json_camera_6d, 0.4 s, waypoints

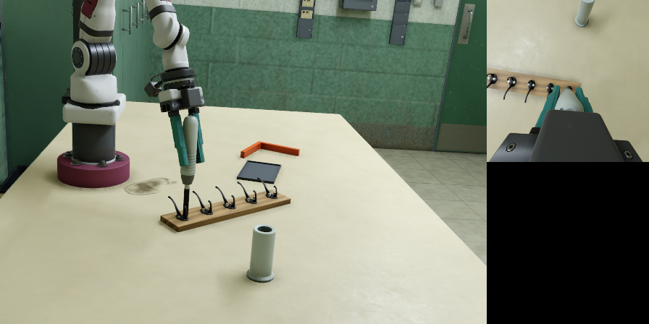R -102 -7 1142, 16 99 6, -72 16 -68, 30. Camera 1252, 8 -95 -31
{"arm": {"position": [-0.102, -0.007, 1.142], "rotation": [0.679, -0.068, -0.731, -0.716, 0.156, -0.680], "gripper": 0.030}}

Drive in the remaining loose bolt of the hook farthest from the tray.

{"arm": {"position": [-0.102, -0.005, 1.143], "rotation": [0.678, -0.068, -0.731, -0.717, 0.157, -0.680], "gripper": 0.000}}
